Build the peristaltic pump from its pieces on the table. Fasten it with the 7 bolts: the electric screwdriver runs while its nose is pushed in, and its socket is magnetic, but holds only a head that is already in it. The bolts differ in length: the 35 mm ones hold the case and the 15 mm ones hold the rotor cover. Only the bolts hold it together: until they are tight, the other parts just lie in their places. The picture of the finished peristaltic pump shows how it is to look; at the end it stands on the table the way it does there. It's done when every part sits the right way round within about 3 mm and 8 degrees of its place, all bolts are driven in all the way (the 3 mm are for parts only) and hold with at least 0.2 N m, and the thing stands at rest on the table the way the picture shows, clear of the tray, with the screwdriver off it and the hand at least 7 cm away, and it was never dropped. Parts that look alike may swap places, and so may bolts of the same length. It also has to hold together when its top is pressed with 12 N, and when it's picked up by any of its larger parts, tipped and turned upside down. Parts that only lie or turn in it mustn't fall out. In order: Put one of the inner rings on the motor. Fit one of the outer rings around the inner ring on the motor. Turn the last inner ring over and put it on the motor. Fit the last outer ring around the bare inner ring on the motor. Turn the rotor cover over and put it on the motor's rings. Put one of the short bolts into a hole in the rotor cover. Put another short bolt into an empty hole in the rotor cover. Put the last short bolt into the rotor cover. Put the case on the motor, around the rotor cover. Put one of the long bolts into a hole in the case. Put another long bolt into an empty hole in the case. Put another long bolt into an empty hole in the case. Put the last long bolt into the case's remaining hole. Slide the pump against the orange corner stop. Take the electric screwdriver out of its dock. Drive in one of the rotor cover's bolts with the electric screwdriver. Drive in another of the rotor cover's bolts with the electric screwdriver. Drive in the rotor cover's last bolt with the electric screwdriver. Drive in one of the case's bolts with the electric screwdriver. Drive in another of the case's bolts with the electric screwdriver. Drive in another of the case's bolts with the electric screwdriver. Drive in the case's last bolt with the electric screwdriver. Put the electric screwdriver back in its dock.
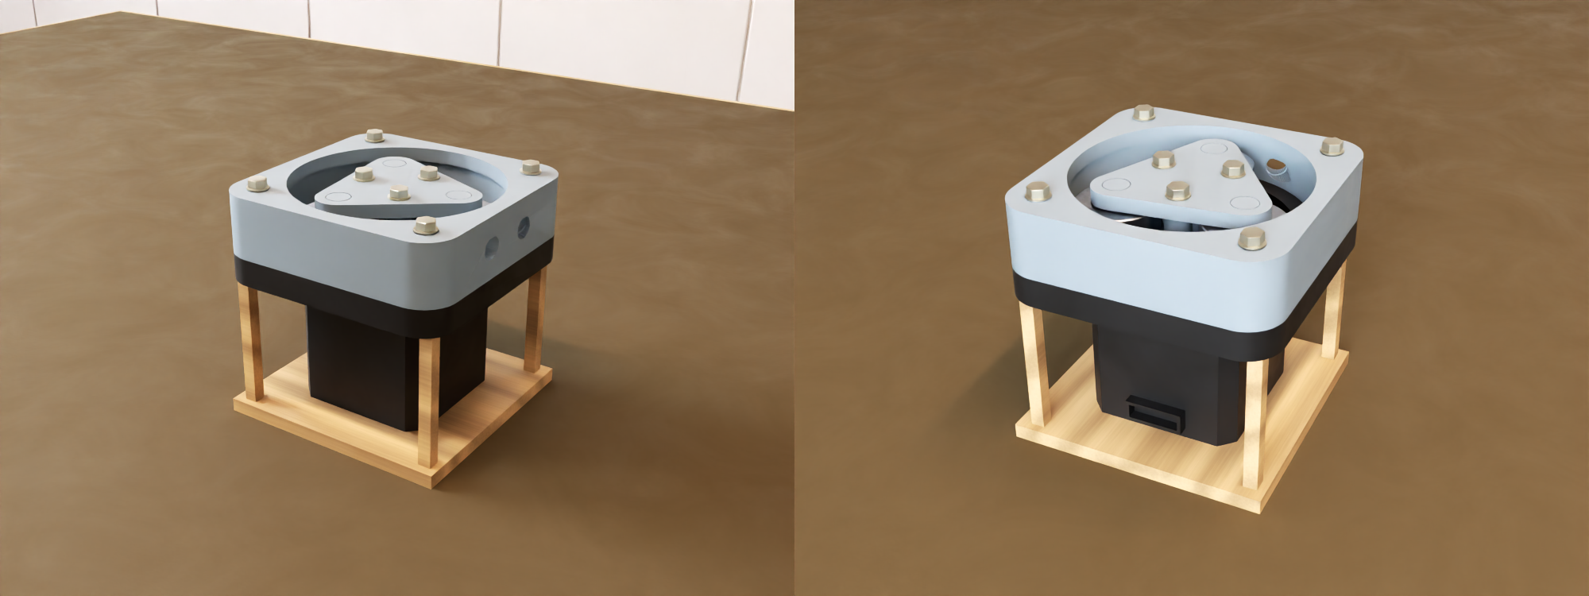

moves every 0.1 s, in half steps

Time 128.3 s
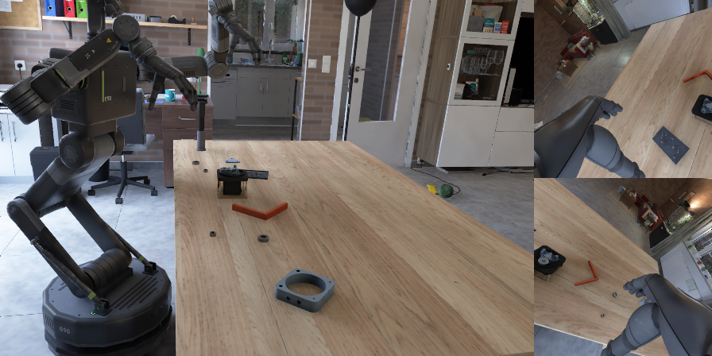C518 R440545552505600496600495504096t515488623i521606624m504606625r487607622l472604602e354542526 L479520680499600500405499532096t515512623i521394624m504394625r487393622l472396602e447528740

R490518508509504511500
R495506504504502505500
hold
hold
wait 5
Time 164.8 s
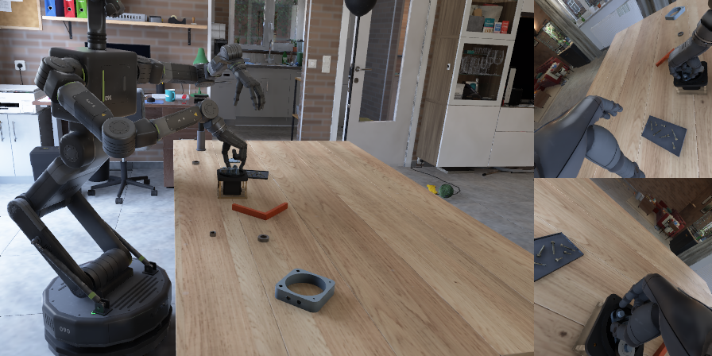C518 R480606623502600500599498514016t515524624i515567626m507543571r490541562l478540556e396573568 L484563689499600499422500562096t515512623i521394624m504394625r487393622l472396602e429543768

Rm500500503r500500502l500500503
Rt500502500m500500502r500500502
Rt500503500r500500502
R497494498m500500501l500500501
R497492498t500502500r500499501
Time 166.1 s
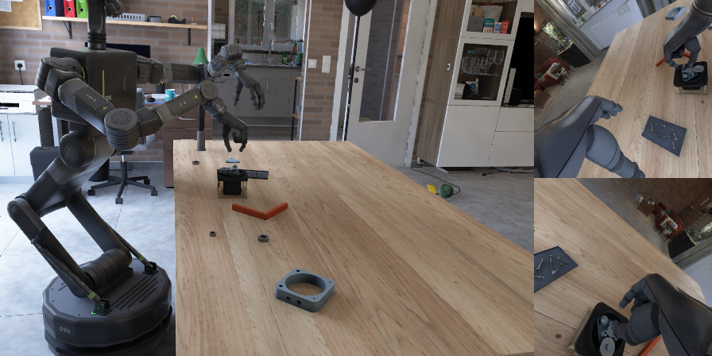C518 R480589623502600500599498514013t515527625i515567625m507543574r490540566l479539559e399567567 L484563689499600499422500562096t515512623i521394624m504394625r487393622l472396602e429543768

R498464499
R498472499
hold
hold
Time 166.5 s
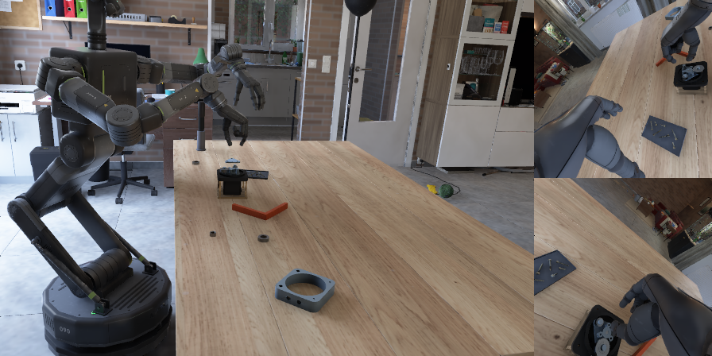C518 R480585623502600500599498514013t515527625i515567625m507543574r490540566l479539559e401564567 L484563689499600499422500562096t515512623i521394624m504394625r487393622l472396602e429543768

hold
R498498499
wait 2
Rt500499500i500502501
Rt499491501i499512502
Rt499477502i499525502
Rt500468500i500531499
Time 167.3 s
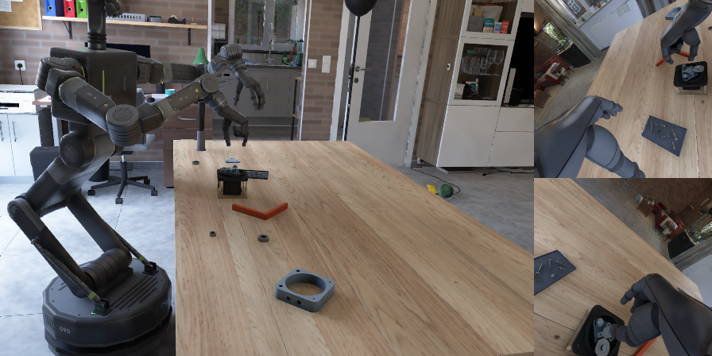C518 R480585623502600500599498514030t514517626i514580628m507543574r490540566l479539559e401564567 L484563689499600499422500562096t515512623i521394624m504394625r487393622l472396602e429543768

Rt501471497i501526496
hold
hold
hold
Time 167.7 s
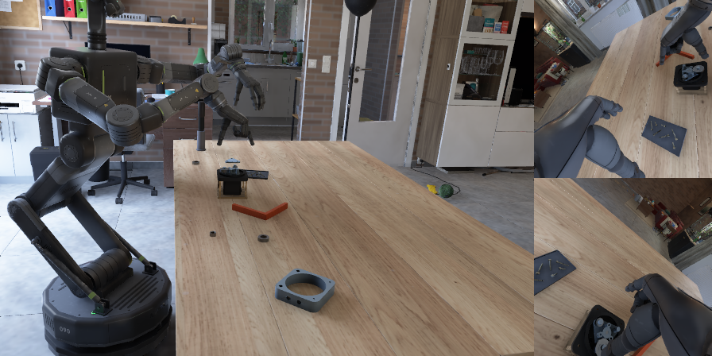C518 R480585623502600500599498514071t515489623i515605624m507543574r490540566l479539559e401564567 L484563689499600499422500562096t515512623i521394624m504394625r487393622l472396602e429543768

hold
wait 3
R496498499t500507501i500497501
R493500507500498500500t500513502i500492502
R486504517500494500500t500514500i500489502
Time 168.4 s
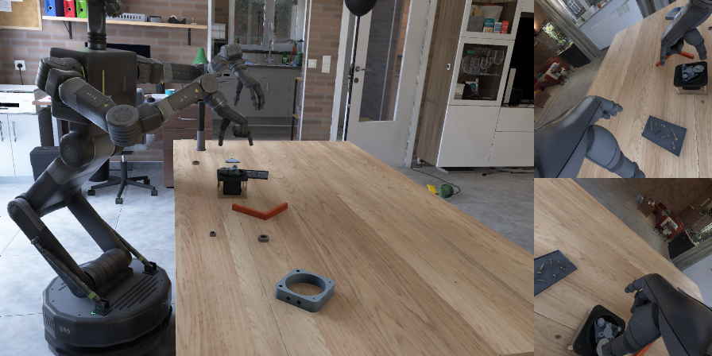C518 R480585624502600500599498515059t515497625i515600625m507543574r490540566l479539559e401564568 L484563689499600499422500562096t515512623i521394624m504394625r487393622l472396602e429543768

R478510531500490500500t500512495i500488500
R470514543500486500500t500510489i500489494
R462522559500482500500t501511484i500490489
R455526571500478500500t501510487i501489483e502516518
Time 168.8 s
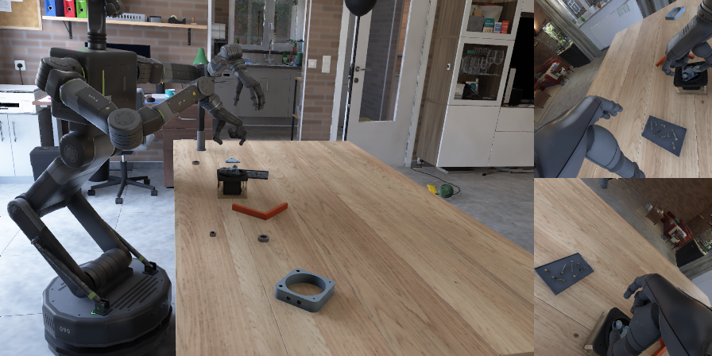C518 R474589634502600500597498526035t516513611i515583617m507543574r490540566l479539559e401567570 L484563689499600499422500562096t515512623i521394624m504394625r487393622l472396602e429543768

R451528578500476500500t500506493i501490488
R448526578500474500500t499504497i500497493
R447526580500474500500t500502499i500497499
R444528581500476500500t500505499i500498499
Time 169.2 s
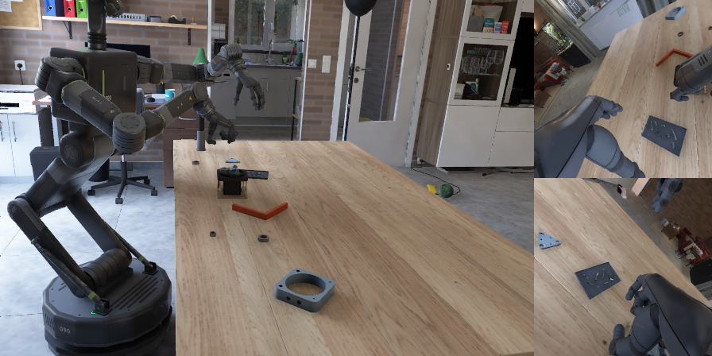C518 R465594649502600500591499541027t516518607i516577608m507543574r490540566l479539559e401571575 L484563689499600499422500562096t515512623i521394624m504394625r487393622l472396602e429543768

R442530584502474501500t501508498i501494498m500500497r500500497l500500498
R443530582502474501500t501510497i501492497
R447530580500474500500t500497501i500501501m500500501r500500501l500500501
R447528580500474500500r500500502
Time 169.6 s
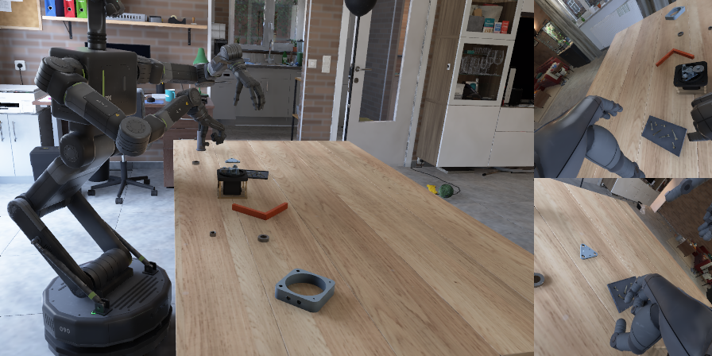C518 R453602669501600500581499559019t517524606i517572607m507543573r490540565l479539559e402576583 L484563689499600499422500562096t515512623i521394624m504394625r487393622l472396602e429543767

R446528582500476500500r500500502e507508546
R444526585500476500500t500497500e519484540
R445526583500474500500e522474542
R446530582502474501500
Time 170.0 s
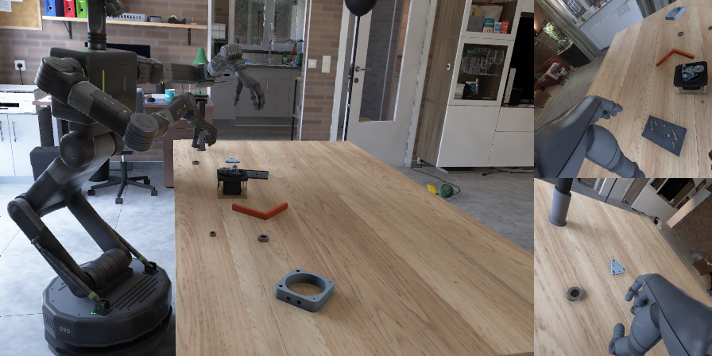C518 R442608687501600500569500573025t517519606i517575608m507543574r490540566l479539560e405574592 L484563689499600499422500562096t515512623i521394624m504394625r487393622l472396602e429543767

R448532576502478501500
R453534567502480501500
R465538551500484500500
R475542536500488500500
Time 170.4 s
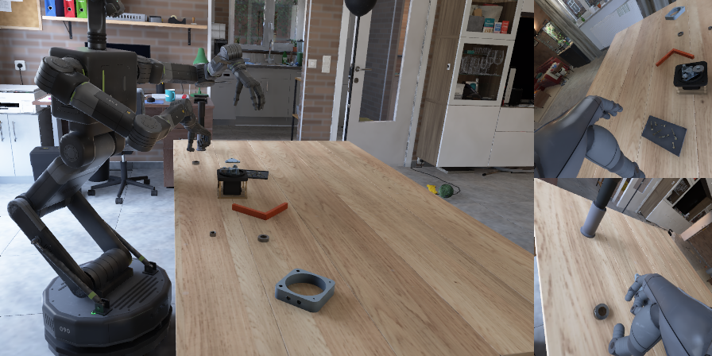C518 R434616701500600500558500581025t517519606i517575608m507543574r490540566l479539560e404577603 L484563689499600499422500562096t515512623i521394624m504394625r487393622l472396602e429543767

R485540519500492500500e493512517
R493534507
R497528501500498500500
R499518497
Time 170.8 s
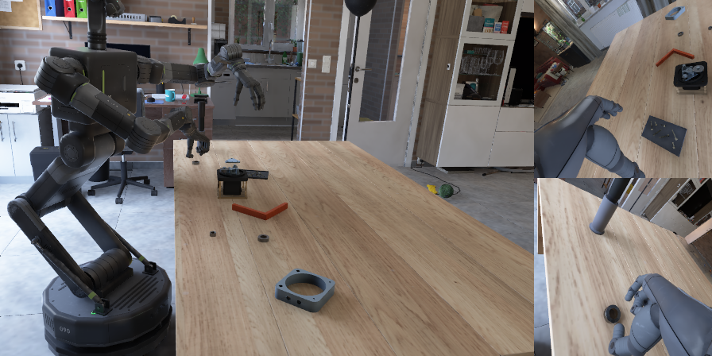C518 R433623703500600500556500583025t517519606i517575608m507543574r490540566l479539560e403580605 L484563689499600499422500562096t515512623i521394624m504394625r487393622l472396602e429543767

R499508497
hold
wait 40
R498500499
R497502501
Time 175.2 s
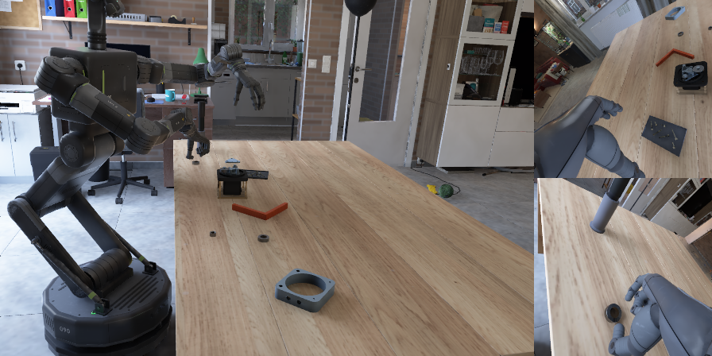C518 R433624703500600500556500583025t517519606i517575608m507543574r490540566l479539560e403580605 L484563689499600499422500562096t515512623i521394624m504394625r487393622l472396602e429543767

R496506502
R495508504503500499500
R494510501
R493510500500500500500
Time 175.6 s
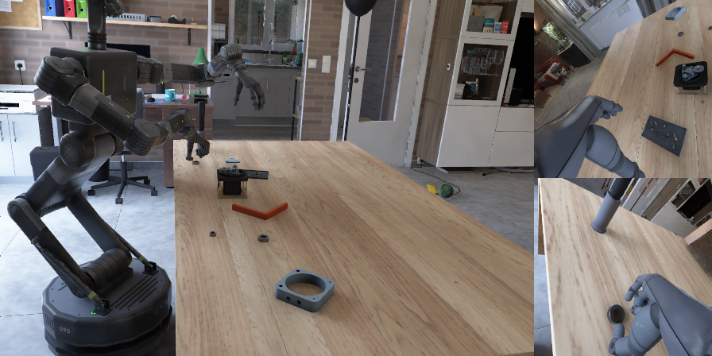C518 R433626703500600501556499583025t517519606i517575608m507543574r490540566l479539560e402581605 L484563689499600499422500562096t515512623i521394624m504394625r487393622l472396602e429543767

R494508501
R496508502
R498508499
R499508497
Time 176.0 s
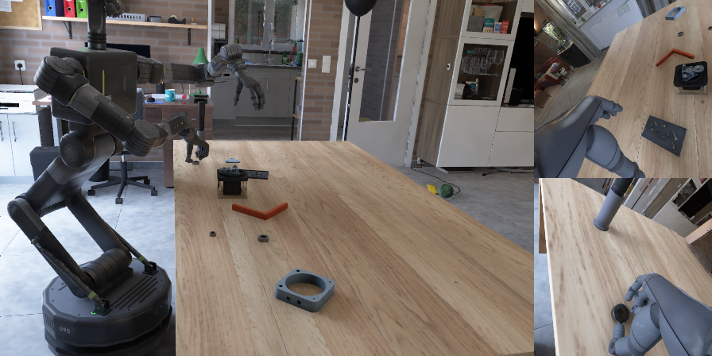C518 R432628704500600500556500583025t517519606i517575608m507543574r490540566l479539560e401582605 L484563689499600499422500562096t515512623i521394624m504394625r487393622l472396602e429543767

R499508497
R498506499
R498504499
R498502499
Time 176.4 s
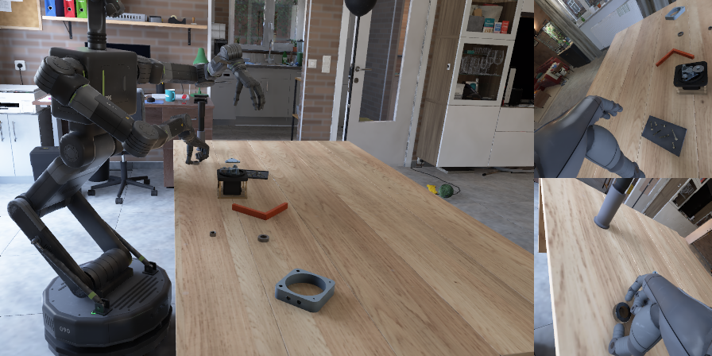C518 R432630703500600500556500583025t517519606i517575608m507543574r490540566l479539560e401583605 L484563689499600499422500562096t515512623i521394624m504394625r487393622l472396602e429543767

R498502499
R498502499
R498504499
hold
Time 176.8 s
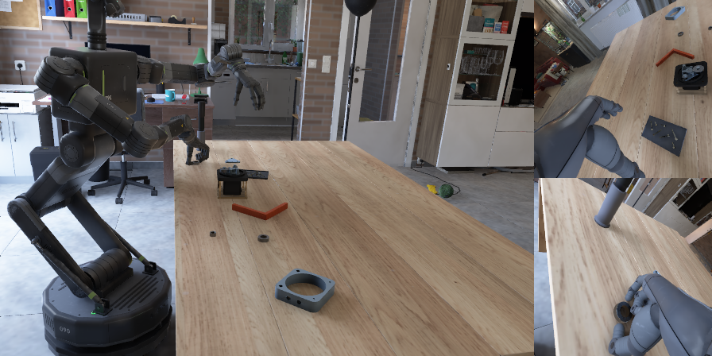C518 R433631703500600500556500583025t517519606i517575608m507543574r490540566l479539560e400583606 L484563689499600499422500562096t515512623i521394624m504394625r487393622l472396602e429543767

R497502498
R498498499
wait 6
R497498498t500504500i500496500
Rt501509500i501491500
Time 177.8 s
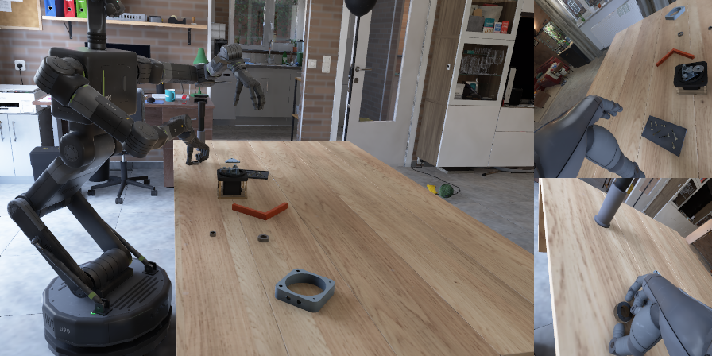C518 R432631703500600500556500583022t517521606i517572608m507543574r490540566l479539560e400583606 L484563689499600499422500562096t515512623i521394624m504394625r487393622l472396602e429543767

Rt500501500i500499500
Rt500502499i500498499m500500498r500500498l500500498
Rt500503498i501497498m500500497r500500497l501500497
Rt500506498i501494498m500500497r500500497
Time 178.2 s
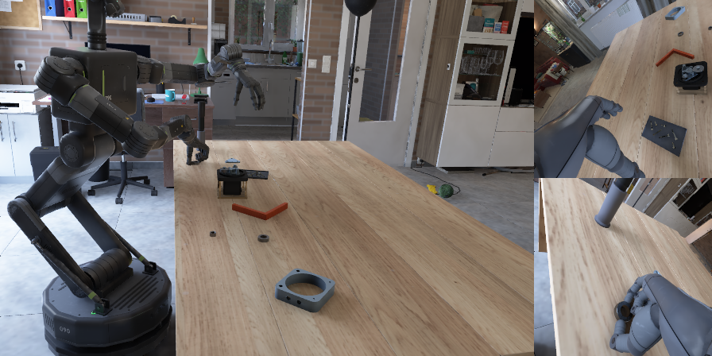C518 R432631703500600500556500583016t517525605i517569607m507543572r490540564l479539558e400583605 L484563689499600499422500562096t515512623i521394624m504394625r487393622l472396602e429543767

Rt501505499i501495499m500500497r500500497l501501497
Rt501505499i501495499m500500497r500500497
Rm500500497r500500497l500500498
Rt500506499i500494499m500500497r500500497l500500498
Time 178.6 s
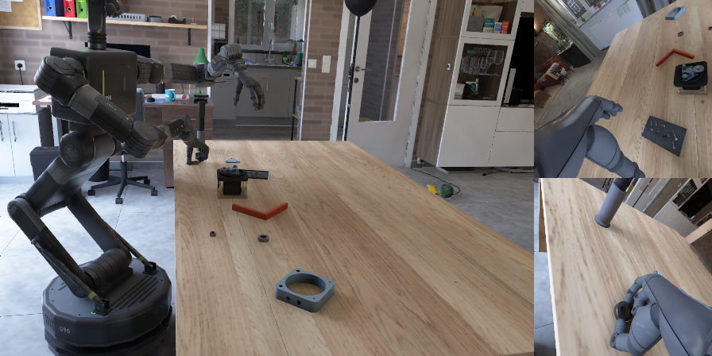C518 R432631703500600500556500583015t517526606i518568607m507543568r490540560l479540555e400583605 L484563689499600499422500562096t515512623i521394624m504394625r487393622l472396602e429543767

Rm500500497l500500498
Rm500500497r500501497l500501498
Ri501494498m500500497l500501498
Rm500501498
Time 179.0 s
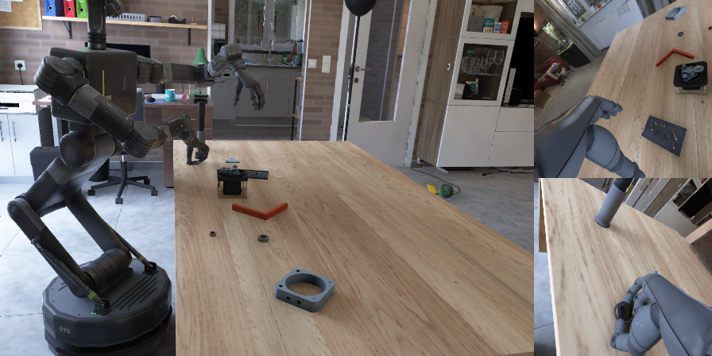C518 R432631703500600500556500583015t517526606i517568608m507544564r490541557l479541552e400583605 L484563689499600499422500562096t515512623i521394624m504394625r487393622l472396602e429543767

Rm500501498r499501499l500501499
Rm500501499l500501499
Rm500501499r500502499
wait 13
R498496499
R498494499
R498488499
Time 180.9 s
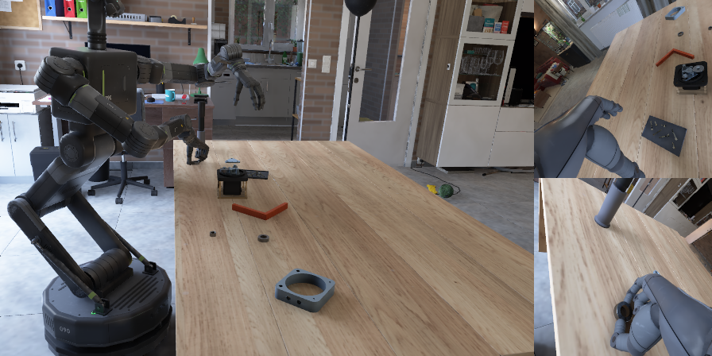C518 R432631703500600500556500583016t517526606i517568608m507545563r490543556l478542551e400583605 L484563689499600499422500562096t515512623i521394624m504394625r487393622l472396602e429543767

R498480496t501506498
R501468491500502500500
R509458484500506500500
R515448474500510500500
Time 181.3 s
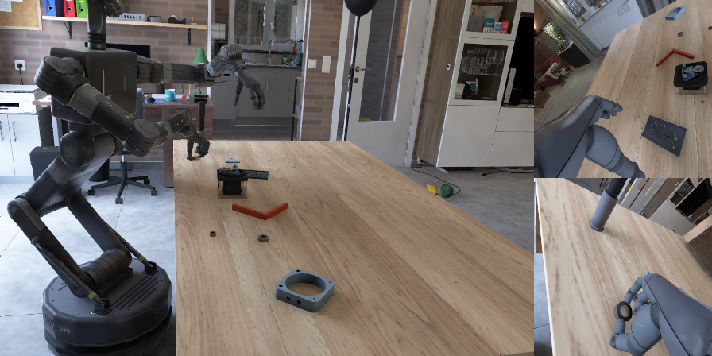C518 R434624701500600500558500581016t517526606i517568608m507545563r490543556l478542551e402581604 L484563689499600499422500562096t515512623i521394624m504394625r487393622l472396602e429543767

R521442459500514500500
R532440444500520500500e520462458
R538442431500526500500e525450447
R542446425500530500500t500506498e525440442
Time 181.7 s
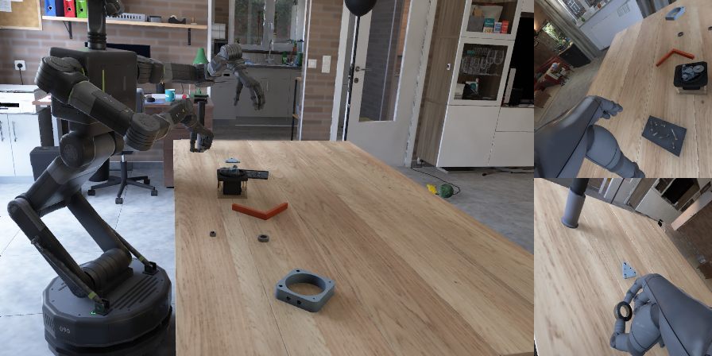C518 R440612689500600501570499571016t517526606i517568608m507545563r490543556l478542551e405574595 L484563689499600499422500562096t515512623i521394624m504394625r487393622l472396602e429542767

R545448424500530500500e519442445
R546450423500530500500
R547452421500532500500
R546458420500534500500
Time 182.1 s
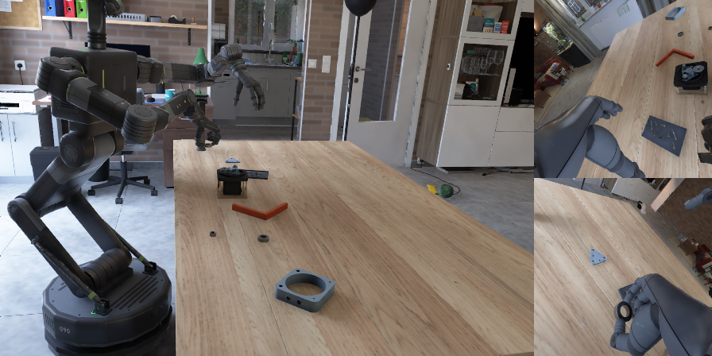C518 R449604675500600501583499556016t517526606i517568608m507545563r490543556l478542551e407566584 L484563689499600499422500562096t515512623i521394624m504394625r487393622l472396602e429542767

R548462417500534500500e498474457
R549468412500534500500
R550472413498534499500
R551478416497534501500
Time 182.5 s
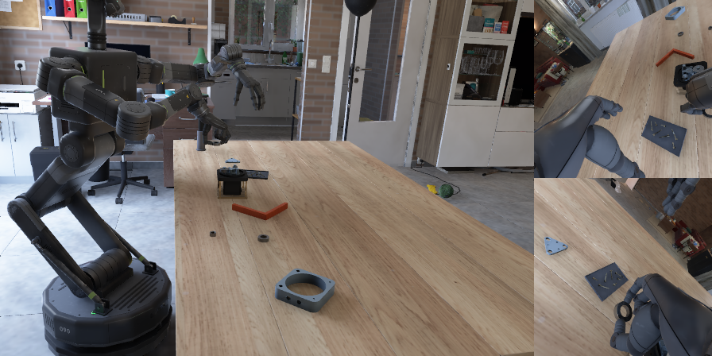C518 R461597654501600501595499531016t517526606i517568608m507545563r490543556l478542551e405561575 L484563689499600499422500562096t515512623i521394624m504394625r487393622l472396602e429542767

R554484416500534500500
R556490415500534500500
R556494412500534500500
R551500419498532499500
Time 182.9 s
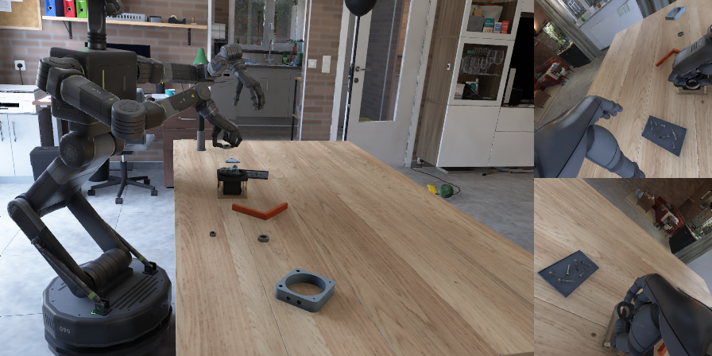C518 R472595636500600501600500507016t517526606i517568608m507545563r490543556l478542551e403560569 L484563689499600499422500562096t515512623i521394624m504394625r487393622l472396602e429542768

R545510424498530499500
R535520439498526499500
R526526452500520500500
R517528465500512500500
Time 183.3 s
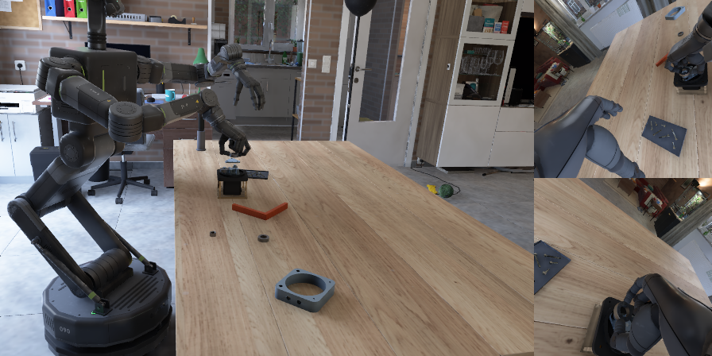C518 R479600624500600501599500490016t517526606i517568608m507545563r490543556l478542551e402561567 L484563689499600499422500562096t515512623i521394624m504394625r487393622l472396602e429542768

R508530481501506498500
R501526491499502497500
R499518497
R498508499
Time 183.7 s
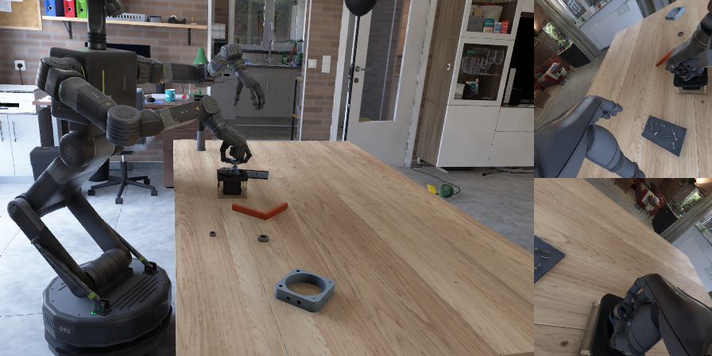C518 R480605622501600500599499488016t517526606i517568608m507545563r490543556l478542551e400564567 L484563689499600499422500562096t515512623i521394624m504394625r487393622l472396602e429542768

R497502501
hold
Ri501494497
hold
hold
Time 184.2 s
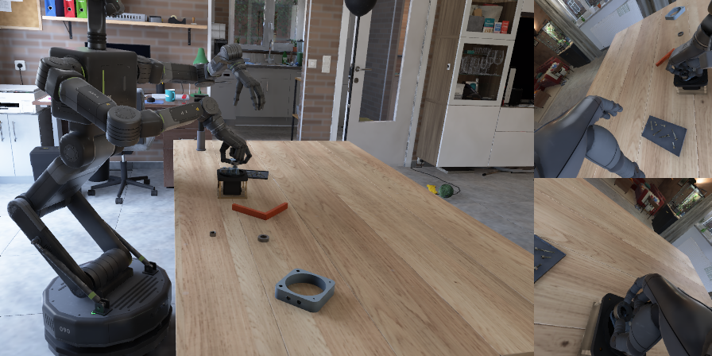C518 R480605622501600500599499489016t517526606i517568607m507545563r490543556l478542551e400564567 L484563689499600499422500562096t515512623i521394624m504394625r487393622l472396602e429542768

hold
Ri501494498
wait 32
R497500501502502501500
R497502501
R498504499501500503500
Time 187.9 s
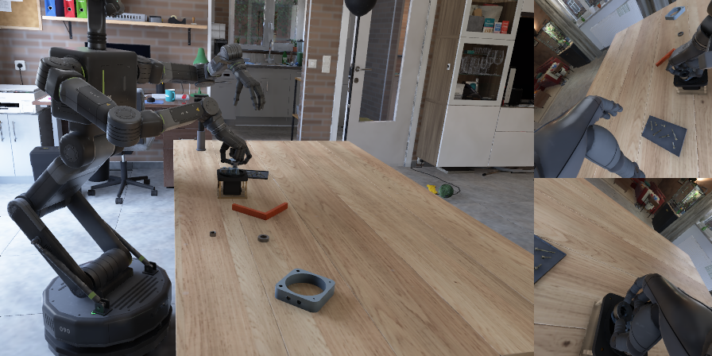C518 R480606623500600501599500488016t517526606i517568607m507545563r490543556l478542551e400565567 L484563689499600499422500562096t515512623i521394624m504394625r487393622l472396602e429542768

R497506498501500503500
R497506498
R497504498
R499502497
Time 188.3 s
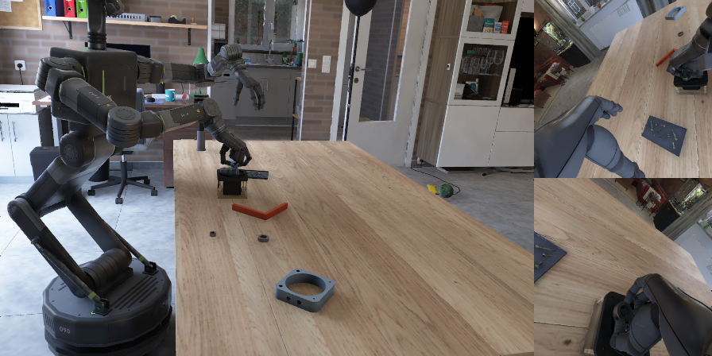C518 R480607623499600501599501488016t517526606i517568607m507545563r490543556l478542551e400565568 L484563689499600499422500562096t515512623i521394624m504394625r487393622l472396602e429542768

R498502499
R498502499
R497502498
R497502498
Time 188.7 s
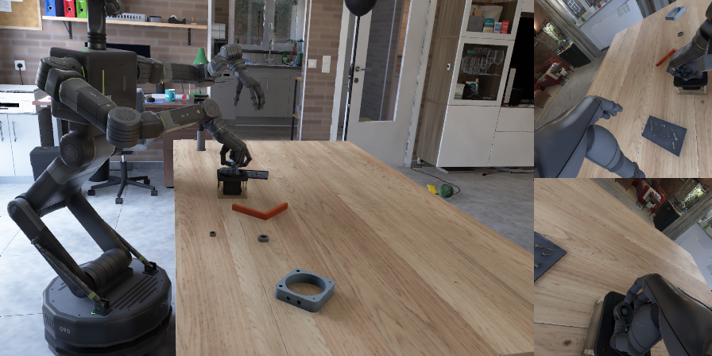C518 R480608622499600501599501488016t517526606i517568607m507545563r490543556l478542551e400565568 L484563689499600499422500562096t515512623i521394624m504394625r487393622l472396602e429542768

R497502498
R498502499
hold
R498496499
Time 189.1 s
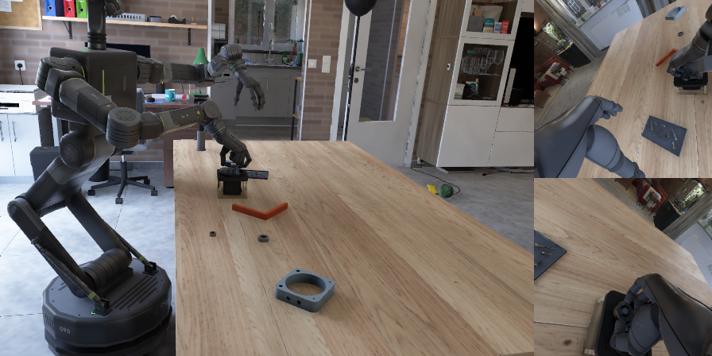C518 R480609622499600501599501488016t517526606i517568607m507545563r490543556l478542551e400566568 L484563689499600499422500562096t515512623i521394624m504394625r487393622l472396602e429542768

hold
hold
hold
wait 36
R496498499502500501500
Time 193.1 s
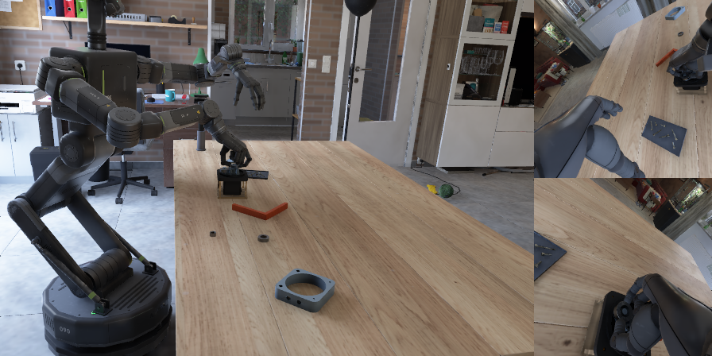C518 R480608622499600501599501488016t517526606i517568607m507545563r490543556l478542551e400566568 L484563689499600499422500562096t515512623i521394624m504394625r487393622l472396602e429542768

R496498499503500499500
R496500499504500501500
R496502499506500499500
hold
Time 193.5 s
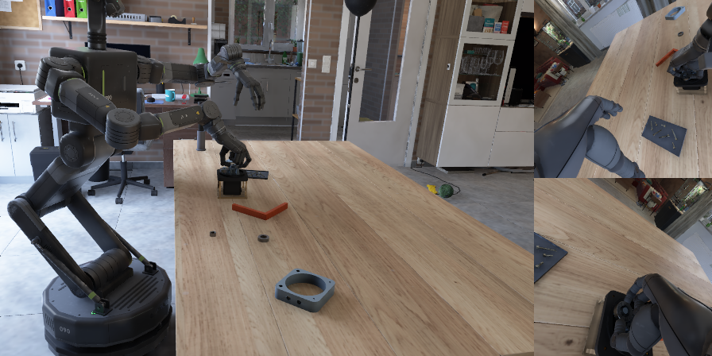C518 R480609623499600504599502488016t517526606i517568607m507545563r490543556l478542551e399566567 L484563689499600499422500562096t515512623i521394624m504394625r487393622l472396602e429542768

R497502501
R497502501
R497502501
R497502501
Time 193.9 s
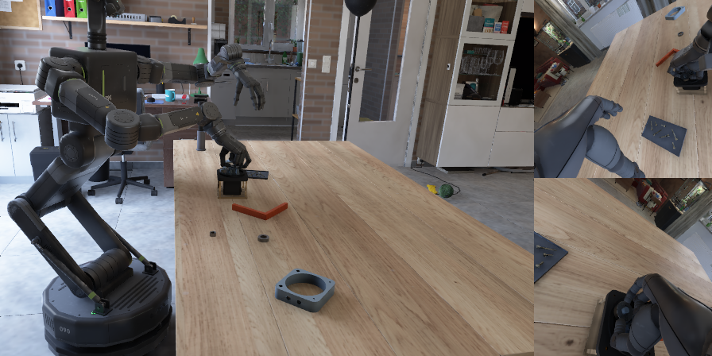C518 R480610623499600504599502488016t517526606i517568607m507545563r490543556l478542551e399567567 L484563689499600499422500562096t515512623i521394624m504394625r487393622l472396602e429542768

R497502501
R498502499
R498502499
hold
hold
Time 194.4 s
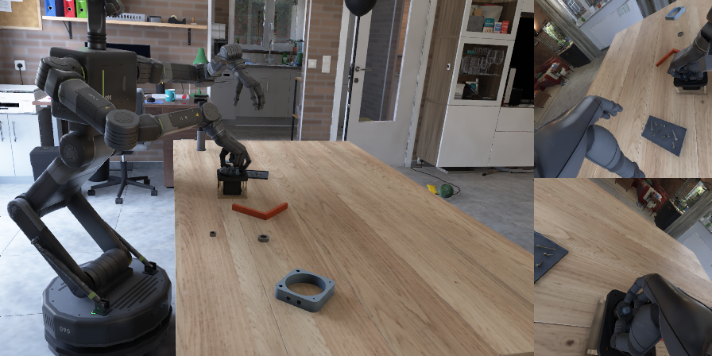C518 R480610623499600505599501488016t517526606i517568607m507545563r490543556l478542551e399567567 L484563689499600499422500562096t515512623i521394624m504394625r487393622l472396602e429542768

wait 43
Rt501506498
hold
hold
hold
hold
hold
hold
hold
hold
hold
hold
hold
hold
hold
hold
hold
hold
hold
hold
hold
hold
hold
hold
hold
hold
hold
hold
hold
hold
hold
hold
Rt501504499i501496499
Rt500501500i500499500
Rt500499500i500501500
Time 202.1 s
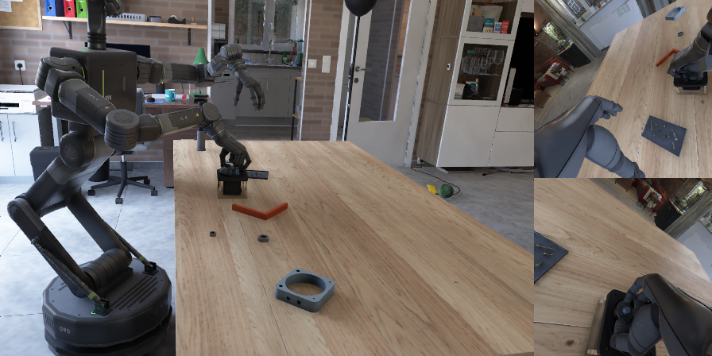C518 R480610623499600505599501488016t517526606i517568607m507545563r490543556l478542551e399567567 L484563689499600499422500562096t515512623i521394624m504394625r487393622l472396602e429542768

Rt500498500i500501500
Rt500498500i500502500
Rt499497500i499502500
Rt499496500i499504500
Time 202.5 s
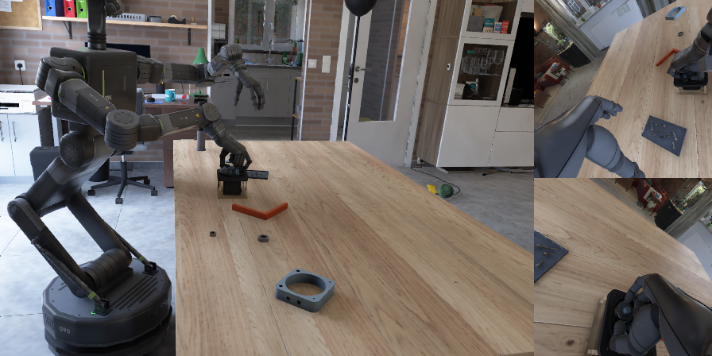C518 R480611623499600505599502488021t516523606i517571607m507545563r490543556l478542551e399567567 L484563689499600499422500562096t515512623i521394624m504394625r487393622l472396602e429542768

Ri499504500
Ri500504500
hold
hold
hold
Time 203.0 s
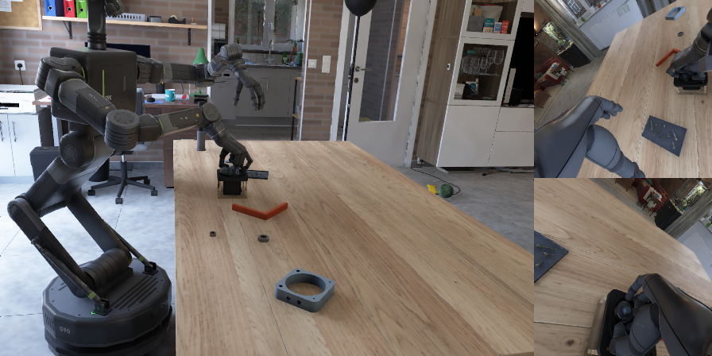C518 R480611623499600504599502488025t516520606i517575607m507545563r490543556l478542551e399567567 L484563689499600499422500562096t515512623i521394624m504394625r487393622l472396602e429542768

hold
Ri499499500
R498494499i500499500
R498486499
R498476499i500499500m500499503r500499502l500499502
R496464499m500498507r500499504l501498503
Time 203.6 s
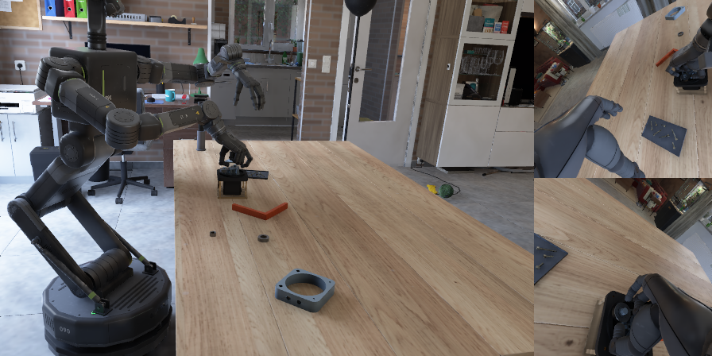C518 R480609623499600504599502488025t516520606i517574607m507545563r490543556l478542551e399566567 L484563689499600499422500562096t515512623i521394624m504394625r487393622l472396602e429542768

R497454501m500498507r500497505l501498506
R497444501m500499507r500499506l500500504
R498440499m500500505l500500503
R498440496r499501503l500500502
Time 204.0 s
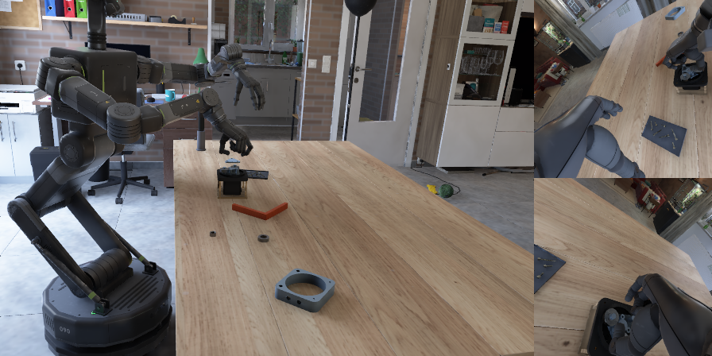C518 R480597623499600505599501488024t516520606i516574607m507543573r490541563l479540557e401562566 L484563689499600499422500562096t515512623i521394624m504394625r487393622l472396602e429542768

R497450498r500500502
R497460498r500500502l500500501e508476498
R497474501l500499501
R498486499m500500501r500500501
